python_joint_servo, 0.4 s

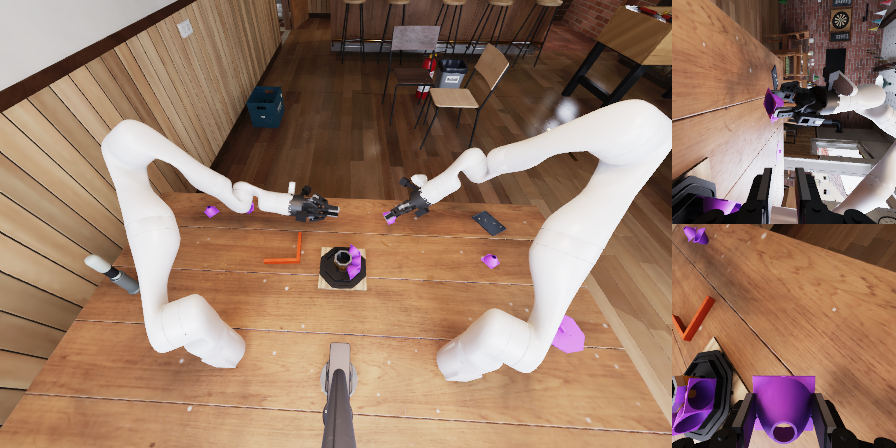R joints -28 47 -35 102 -23 41 58, 523 -182 113, 1 63 -77, 61 -62 -50, 45. L joints -27 64 -36 109 -68 53 68, 486 48 163, 0 -98 -17, 0 -17 98, 18. Camera -85 4 819, 62 3 -79, 5 -100 0
right.servo_j([-0.493, 0.818, -0.613, 1.773, -0.394, 0.713, 1.005])
right.gripper.move(0.045)
left.servo_j([-0.468, 1.115, -0.626, 1.896, -1.186, 0.917, 1.189])
left.gripper.move(0.018)

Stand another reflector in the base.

right.servo_j([-0.679, 1.028, -0.912, 1.838, -0.351, 0.605, 1.383])
right.gripper.move(0.040)
left.servo_j([-0.468, 1.115, -0.626, 1.896, -1.186, 0.917, 1.187])
